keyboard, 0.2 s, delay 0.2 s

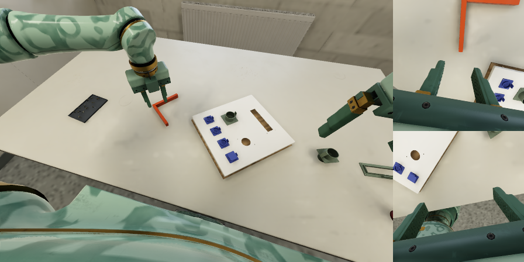R 302 227 128, 0 100 0, 97 0 -26, 110. L -137 362 349, 0 100 0, 91 0 42, 46. Base. Head 15 58. Camera 513, 0 85 53, 100 0 0

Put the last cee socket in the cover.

B 4 -2 0.0
